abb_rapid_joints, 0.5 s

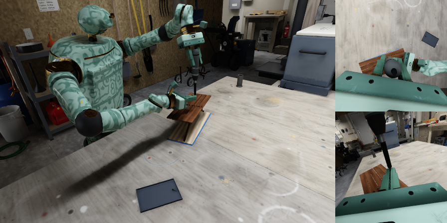R joints 81 37 -88 105 -2 -22 -94, 605 7 191, 63 76 -16, 77 -64 0, 2. L joints 118 13 -78 70 125 -105 53, 617 11 361, 31 -26 -91, -64 -77 0, 31. Torso joints 243. Base. Camera 782 -847 601, -30 82 -48, 95 31 -6
T_ROB_R: MoveAbsJ [81.0,37.1,-88.2,105.2,-1.5,-21.7,-94.0], vmax, fine, tool0;
T_ROB_R: g_MoveTo 1.7;
T_ROB_L: MoveAbsJ [118.0,13.0,-78.3,69.9,124.7,-104.9,52.5], vmax, fine, tool0;
T_ROB_L: g_MoveTo 31.1;
Set_torso [242.7];
Set_base [0.0,0.0,0.0];

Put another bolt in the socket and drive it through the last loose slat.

T_ROB_R: MoveAbsJ [80.8,37.2,-87.8,105.3,-1.8,-21.7,-94.0], vmax, fine, tool0;
T_ROB_R: g_MoveTo 0.0;
T_ROB_L: MoveAbsJ [117.5,13.1,-78.4,70.4,124.2,-104.5,52.6], vmax, fine, tool0;
T_ROB_L: g_MoveTo 0.0;
